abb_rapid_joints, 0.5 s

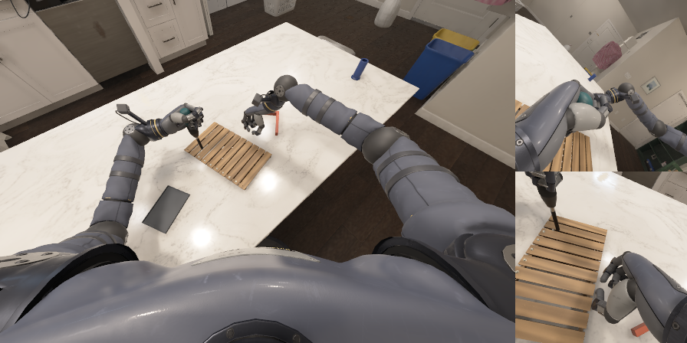R joints 61 19 -68 72 78 -63 8, 565 13 65, -37 14 -92, 70 69 -18, 4, tips 18 33 107, 18 61 108, 7 44 74, -10 41 66, -21 39 60. L joints 16 29 -6 86 121 -69 7, 511 154 199, -34 -94 3, -94 34 -8, 0, tips 36 -65 102, 20 -37 69, 5 -36 69, -9 -31 65, -22 -29 63. Torso joints 667. Base. Camera 115 -1 599, 46 -1 -89, -2 -100 0
T_ROB_R: MoveAbsJ [61.0,19.1,-68.5,72.3,78.2,-63.1,7.6], vmax, fine, tool0;
T_ROB_R: g_MoveTo 4.0;
T_ROB_R: Set_thumb [17.6,33.1,106.6];
T_ROB_R: Set_index [18.0,60.7,107.9];
T_ROB_R: Set_middle [6.5,43.6,74.3];
T_ROB_R: Set_ring [-9.7,40.6,66.2];
T_ROB_R: Set_little [-21.0,38.8,59.8];
T_ROB_L: MoveAbsJ [16.3,28.9,-6.4,86.3,120.6,-68.6,6.6], vmax, fine, tool0;
T_ROB_L: g_MoveTo 0.0;
T_ROB_L: Set_thumb [36.0,-65.5,101.5];
T_ROB_L: Set_index [19.9,-37.1,69.4];
T_ROB_L: Set_middle [5.4,-35.7,69.2];
T_ROB_L: Set_ring [-9.0,-30.7,65.2];
T_ROB_L: Set_little [-21.5,-29.4,63.2];
Set_torso [666.8];
Set_base [0.0,0.0,0.0];

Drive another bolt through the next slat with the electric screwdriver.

T_ROB_R: MoveAbsJ [61.0,19.2,-68.5,72.5,78.1,-63.1,7.7], vmax, fine, tool0;
T_ROB_R: g_MoveTo 3.7;
T_ROB_R: Set_thumb [17.7,33.3,106.9];
T_ROB_R: Set_index [18.5,60.3,108.1];
T_ROB_R: Set_middle [6.5,43.6,74.4];
T_ROB_R: Set_ring [-9.7,40.6,66.3];
T_ROB_R: Set_little [-20.9,38.8,60.1];
T_ROB_L: MoveAbsJ [12.6,29.2,-6.6,95.0,118.8,-64.2,10.5], vmax, fine, tool0;
T_ROB_L: Set_thumb [34.4,-71.4,97.8];
T_ROB_L: Set_index [21.5,-45.1,54.9];
T_ROB_L: Set_middle [5.0,-44.7,55.2];
T_ROB_L: Set_ring [-10.4,-41.7,53.3];
T_ROB_L: Set_little [-21.6,-41.4,47.2];
